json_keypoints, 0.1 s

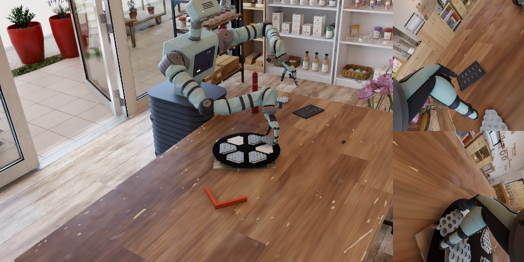R 628 -188 48, -15 -14 -98, 79 -61 -3, 81, tips 13 -8 104, 17 83 106, 4 87 105. L 504 262 146, 0 0 -100, -99 17 0, 61, tips 13 11 103, 13 -89 104, 5 -36 62. Base. Camera 1378 -1670 1007, -55 68 -48, 80 60 -7
{"right": {"points": [645.9, -171.2, 165.1, 588.2, -157.5, 49.3, 667.6, -219.2, 46.1], "thumb": [12.6, -8.5, 103.9], "index": [17.5, 83.5, 106.0], "middle": [3.7, 87.0, 105.3]}, "left": {"points": [503.9, 261.9, 266.0, 464.3, 268.8, 146.0, 543.7, 254.9, 146.1], "thumb": [12.8, 10.7, 103.1], "index": [12.7, -88.6, 104.0], "middle": [5.3, -36.5, 62.1]}, "base": [0.0, 0.0, 0.000]}

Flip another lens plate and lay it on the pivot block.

{"right": {"points": [645.0, -172.2, 161.4, 587.5, -158.6, 45.6, 666.5, -220.1, 42.4], "thumb": [12.8, -8.0, 103.6], "index": [17.6, 87.0, 104.5], "middle": [3.7, 86.7, 105.0]}, "left": {"points": [503.8, 261.9, 266.1, 464.2, 268.7, 146.1, 543.6, 254.8, 146.2], "thumb": [12.8, 10.9, 103.6], "index": [12.9, -88.4, 103.7], "middle": [5.3, -36.5, 62.2]}, "base": [0.1, 0.1, 0.000]}
